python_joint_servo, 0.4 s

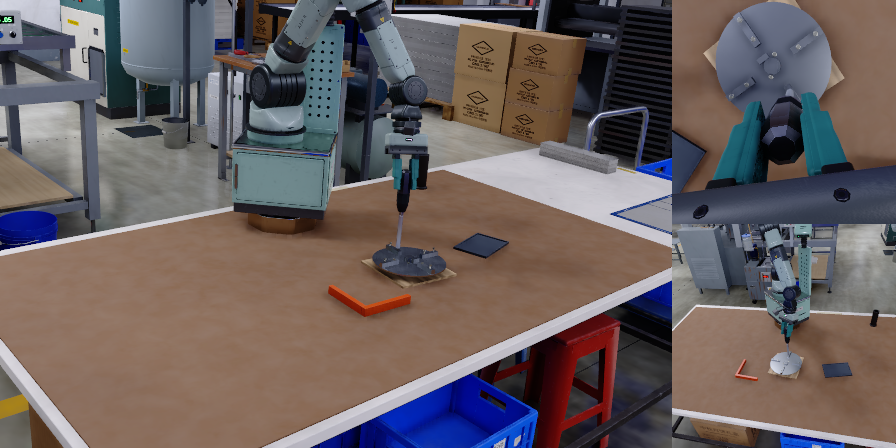R joints -41 29 29 127 -60 31 -74, 217 323 207, 27 6 -96, 23 -97 0, 29. Camera 1976 261 739, -94 -5 -35, -8 99 7
arm.servo_j([-0.708, 0.501, 0.508, 2.222, -1.050, 0.534, -1.294])
arm.gripper.move(0.029)

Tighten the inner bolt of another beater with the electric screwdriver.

arm.servo_j([-0.719, 0.505, 0.495, 2.228, -1.073, 0.525, -1.270])
arm.gripper.move(0.000)
